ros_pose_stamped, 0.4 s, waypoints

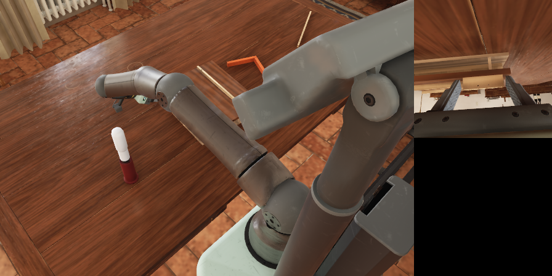R 715 -137 60, -8 -81 -57, 100 -10 0, 79. Base. Camera -117 379 963, 47 -43 -77, -67 -74 0
pose: {position: {x: 0.7152, y: -0.1372, z: 0.0599}, orientation: {x: 0.658, y: 0.595, z: -0.342, w: 0.310}}
gripper: {position: 0.0786}
base: {forward: 0.0000, left: 0.0000, turn_left: 0.000}

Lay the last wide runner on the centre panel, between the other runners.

pose: {position: {x: 0.7159, y: -0.1364, z: 0.0639}, orientation: {x: 0.660, y: 0.596, z: -0.338, w: 0.309}}
gripper: {position: 0.0842}
base: {forward: 0.0000, left: -0.0002, turn_left: 0.000}
